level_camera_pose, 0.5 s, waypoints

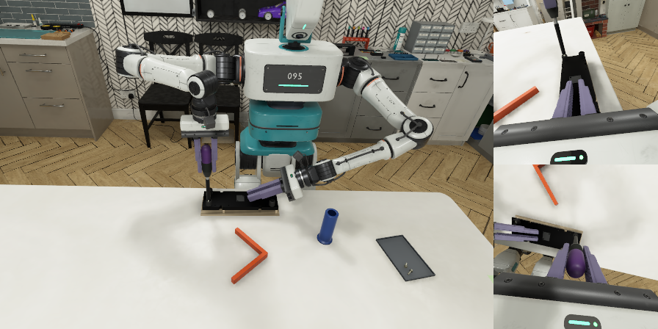R -101 527 716, 0 100 0, -99 0 -12, 31. L 41 666 751, -91 42 -4, -3 1 100, 14. Base. Camera 718, 2 58 81, 100 -4 0
R475632429500600500401500488031 L510667438409542496497501600014 B500500500

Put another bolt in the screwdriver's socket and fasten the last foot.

R475633429500600500401500488021 L511667438410543496497501600014
